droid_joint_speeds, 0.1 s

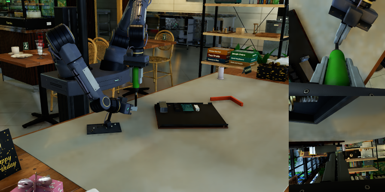R joints 28 66 9 96 48 52 25, 440 -74 46, 0 94 -35, -100 0 0, 2. L joints -32 49 6 88 -24 57 -19, 440 -61 184, -1 -1 -100, -95 -32 1, 31. Torso joints 531. Base. Camera 1395 -1073 546, -63 71 -30, 75 67 1

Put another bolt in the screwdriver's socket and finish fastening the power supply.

[0.00, 0.00, 0.00, 0.00, 0.00, 0.00, 0.00, 0.85, 0.00, 0.00, 0.00, 0.00, 0.00, 0.00, 0.00, 1.00, 0.000, 0.000, 0.000, 0.00]
